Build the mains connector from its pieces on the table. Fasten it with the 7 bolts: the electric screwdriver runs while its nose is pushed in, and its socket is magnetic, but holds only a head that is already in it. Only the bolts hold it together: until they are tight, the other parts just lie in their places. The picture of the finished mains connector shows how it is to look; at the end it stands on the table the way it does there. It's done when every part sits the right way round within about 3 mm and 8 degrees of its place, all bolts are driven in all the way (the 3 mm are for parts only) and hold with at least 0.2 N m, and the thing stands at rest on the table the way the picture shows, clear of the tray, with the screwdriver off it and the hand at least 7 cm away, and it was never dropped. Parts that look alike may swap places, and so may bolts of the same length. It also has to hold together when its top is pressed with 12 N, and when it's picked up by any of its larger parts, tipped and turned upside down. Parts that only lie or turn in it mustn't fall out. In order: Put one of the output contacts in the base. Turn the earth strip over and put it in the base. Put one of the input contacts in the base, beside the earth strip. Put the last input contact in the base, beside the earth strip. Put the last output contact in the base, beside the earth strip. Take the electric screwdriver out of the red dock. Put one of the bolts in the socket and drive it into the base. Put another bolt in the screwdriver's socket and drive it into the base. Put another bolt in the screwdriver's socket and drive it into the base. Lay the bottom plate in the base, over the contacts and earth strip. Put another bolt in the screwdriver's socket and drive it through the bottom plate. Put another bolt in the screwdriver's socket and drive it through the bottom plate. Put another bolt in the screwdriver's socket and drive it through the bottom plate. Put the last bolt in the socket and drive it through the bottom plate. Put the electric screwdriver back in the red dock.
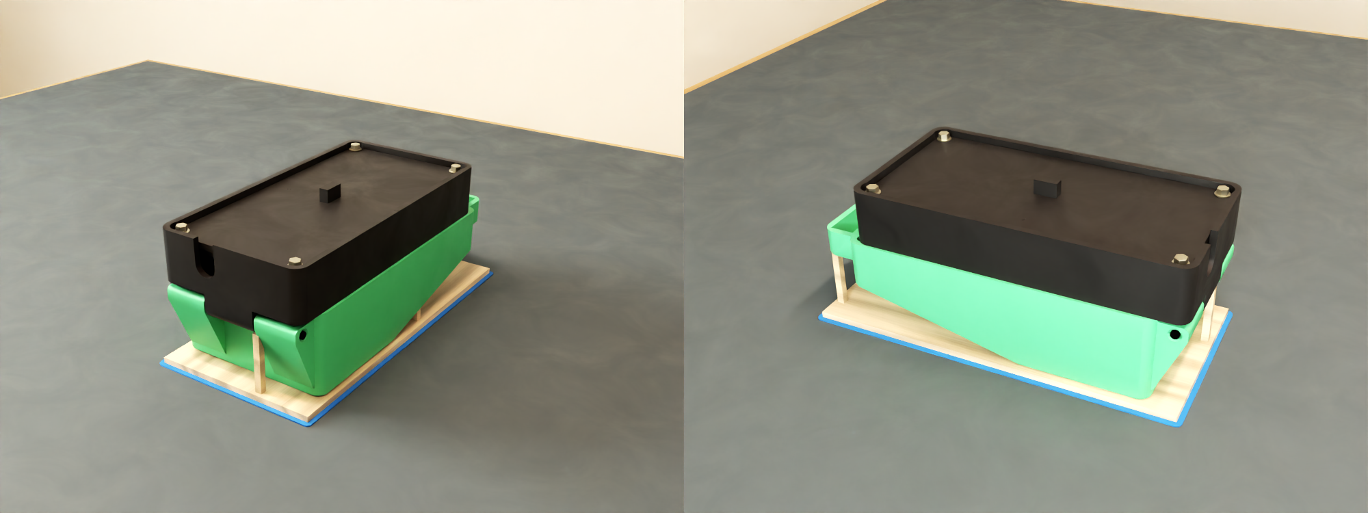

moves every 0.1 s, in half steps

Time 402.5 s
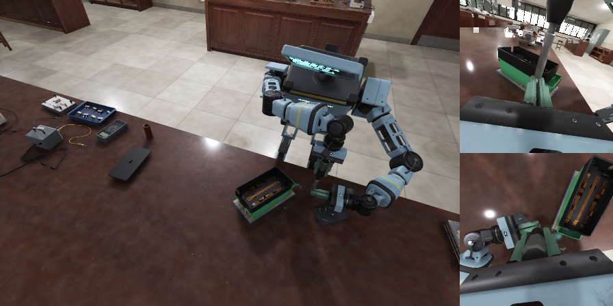C545 R588681399492598481409500541029e545643467 L588715401409512539539500592004e698696427

R500500500 L500498500500500500514
R500498500 L500498500500500500512
hold
R500498500
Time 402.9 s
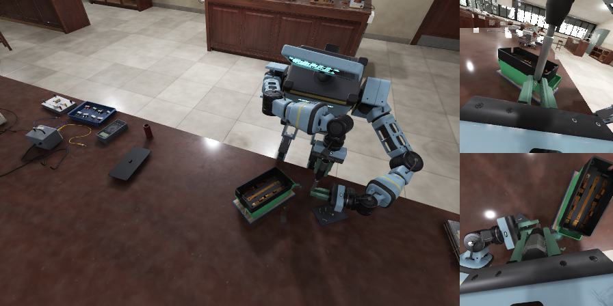C545 R588681399492598481409500541029e544643467 L588714401409512539539500592015e698696427

hold
hold
hold
hold
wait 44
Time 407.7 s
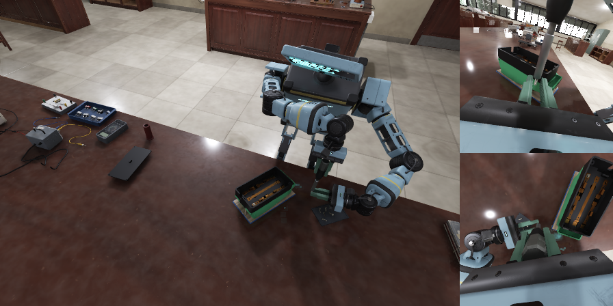C545 R588681399492598481409500541029e544643467 L588714401409512539539500592015e698696427

R500496500 L504498500
R500492500 L512498497500500500493
R501484502 L524498490
R496474502 L539500484497502499500
